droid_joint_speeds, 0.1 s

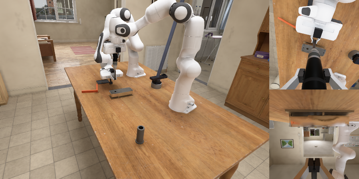R joints -1 20 17 149 101 70 11, 401 -81 118, 0 98 -21, -100 0 1, 3. L joints 27 2 24 119 -1 59 -24, 402 -71 308, 0 1 -100, -97 -23 0, 37. Camera 879 1028 630, -47 -76 -45, -87 50 6

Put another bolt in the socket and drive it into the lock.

[0.00, 0.00, 0.00, 0.00, 0.00, 0.00, 0.00, 1.00, 0.00, 0.02, 0.00, 0.02, -0.01, -0.03, 0.01, 0.66]
